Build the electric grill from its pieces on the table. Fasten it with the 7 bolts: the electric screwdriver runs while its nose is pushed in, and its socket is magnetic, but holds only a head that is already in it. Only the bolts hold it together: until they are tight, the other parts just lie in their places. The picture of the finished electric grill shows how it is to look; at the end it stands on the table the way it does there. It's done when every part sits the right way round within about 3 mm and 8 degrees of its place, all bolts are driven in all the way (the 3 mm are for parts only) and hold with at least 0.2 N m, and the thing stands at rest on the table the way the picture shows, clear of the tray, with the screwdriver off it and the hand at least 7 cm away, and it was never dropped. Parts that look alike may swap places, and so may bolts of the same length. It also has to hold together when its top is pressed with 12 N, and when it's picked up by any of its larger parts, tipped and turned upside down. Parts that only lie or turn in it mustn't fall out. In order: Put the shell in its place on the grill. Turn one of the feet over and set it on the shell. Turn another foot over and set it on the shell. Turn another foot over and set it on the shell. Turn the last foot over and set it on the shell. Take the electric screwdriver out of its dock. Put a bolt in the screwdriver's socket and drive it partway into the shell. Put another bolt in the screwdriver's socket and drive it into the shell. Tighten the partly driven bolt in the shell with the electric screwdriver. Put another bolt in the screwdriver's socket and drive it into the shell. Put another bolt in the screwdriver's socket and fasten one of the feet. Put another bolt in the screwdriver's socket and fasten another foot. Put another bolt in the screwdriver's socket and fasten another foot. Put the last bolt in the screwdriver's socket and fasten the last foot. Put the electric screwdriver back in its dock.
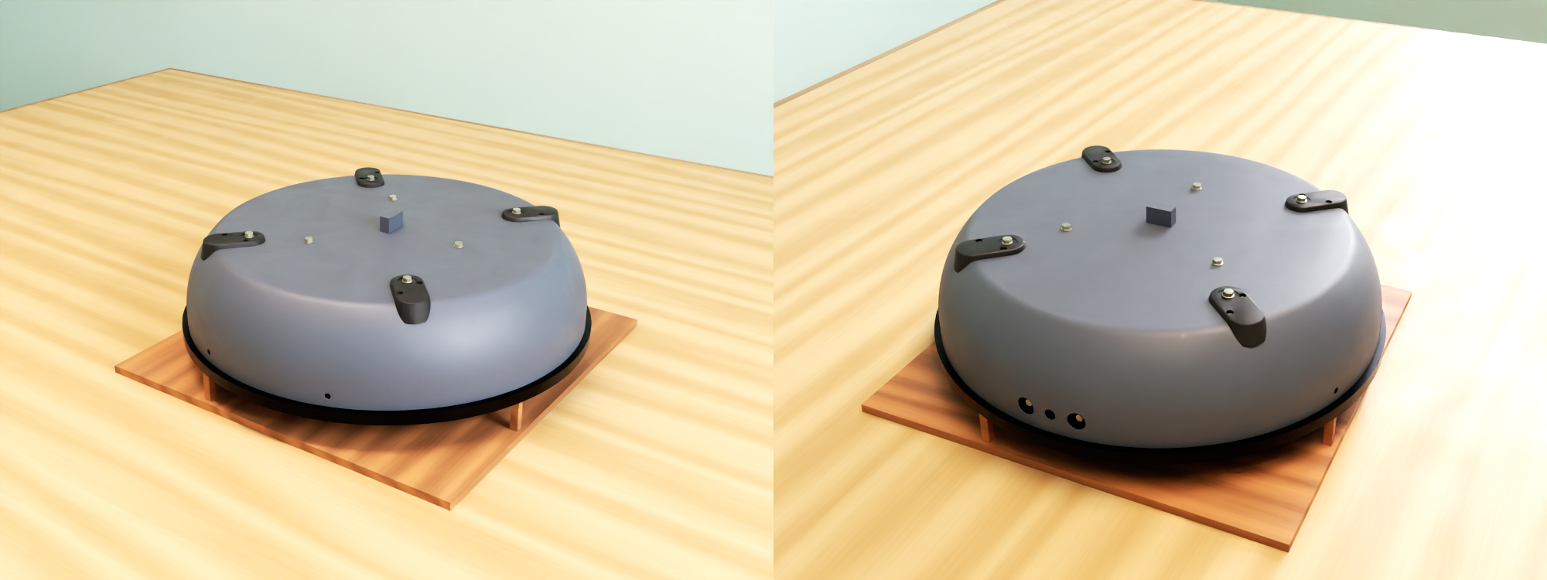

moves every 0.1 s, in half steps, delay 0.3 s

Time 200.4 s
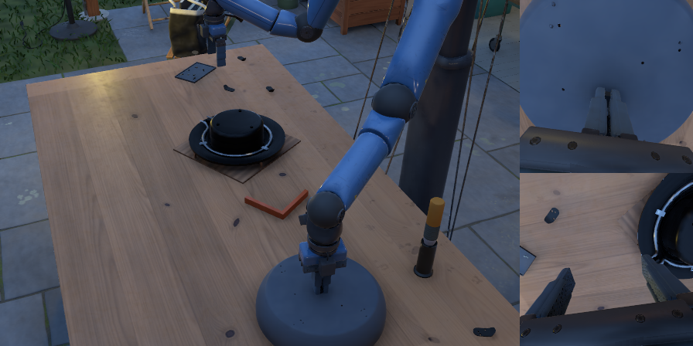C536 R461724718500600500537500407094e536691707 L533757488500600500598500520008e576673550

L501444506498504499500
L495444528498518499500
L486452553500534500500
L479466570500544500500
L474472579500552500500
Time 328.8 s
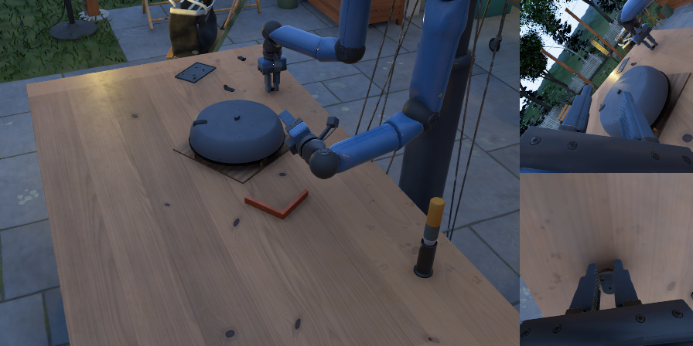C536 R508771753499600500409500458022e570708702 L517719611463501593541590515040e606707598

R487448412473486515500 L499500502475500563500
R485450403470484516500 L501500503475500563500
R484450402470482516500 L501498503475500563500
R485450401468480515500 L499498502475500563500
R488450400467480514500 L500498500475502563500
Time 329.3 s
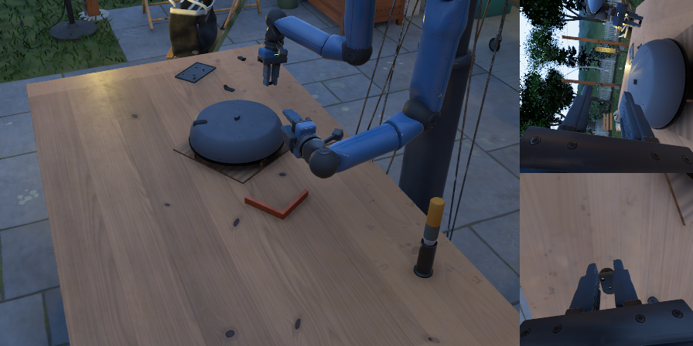C536 R506755733488597480415480451022e577707698 L517719612463501593481598491040e606707599

R488450400467478514500 L500498500474502564500
R488450400469476513500 L501498503475500565500
R492450401469474510500 L501500503476500564500
R495450403467472509500 L501500503475500563500
R502454400466470511500 L501498503475500563500
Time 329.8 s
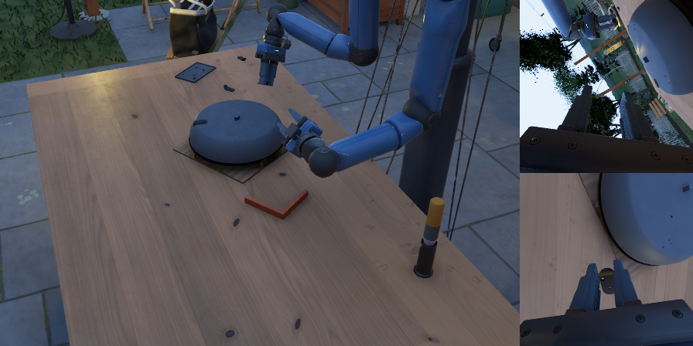C536 R502741706483585451430454444022e581707697 L517718612464501593429564472040e606707599

R509458397464470510500 L501500503475500563500
R514460396464470507500 L501500503475500563500
R517462396464470507500 L501500503474500564500
R523468397462472503500 L500498500474500564500
R530472397462474499500 L500498500475500563500
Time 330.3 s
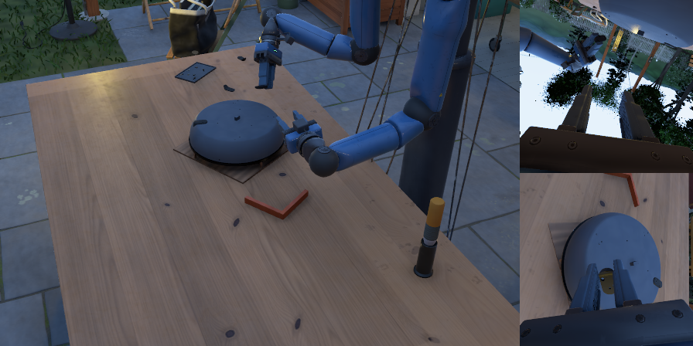C536 R503729678495565424451432445022e581707699 L517718613464501593407504464040e606707599

R533472397462476496500 L499500502476502564500
R535472398461476493500 L501500503476502564500
R533472401463478490500 L500498500476500561500
R531472403465480488500 L500498500477498559500
R529472411468482486500 L499500502482500548500
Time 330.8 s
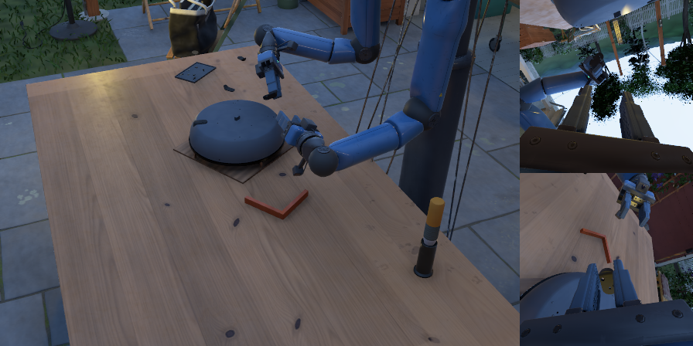C536 R512721649517535408462416462022e581707702 L517718613464501593424442471040e606707599

R525476420472484484500 L501500503488500533500
R520484439478488485500 L500498500492500519500
R513490458485494490500
R507494478493498496500
hold
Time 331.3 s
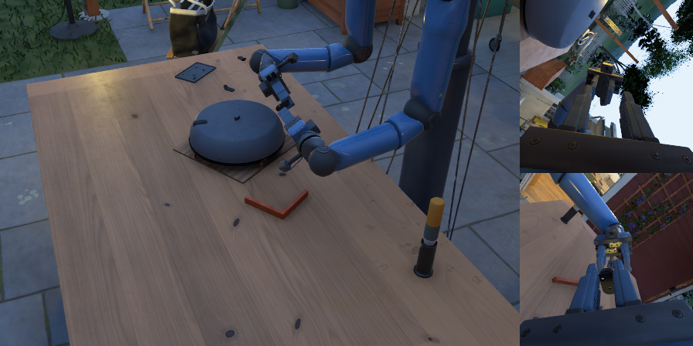C536 R519715626535505406456413478022e575708703 L517718614464501593453414482040e606707599

hold
hold
hold
hold
hold
hold
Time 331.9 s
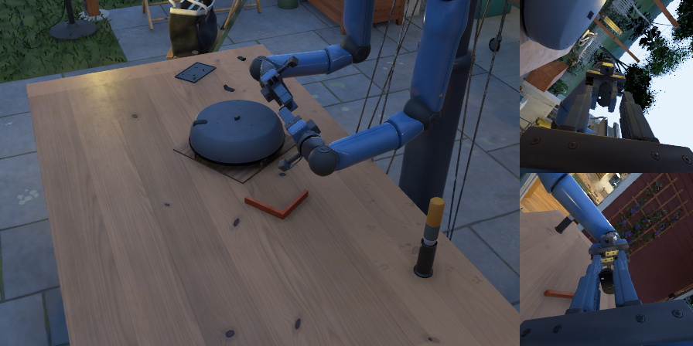C536 R520714623536502407454413481022e575708703 L517718614464501593453413482040e606707599

hold
R500496500 L500496500
R500484500e498484499 L500484500e502484501
R500468500e498466499 L500468500e502466501
R500456500e498452499 L502456501e500452500
R500448500e498446499 L502448501e500446500
R500444500e498440499 L500444500e500440500
R502448501e498438499 L500448500e500438500
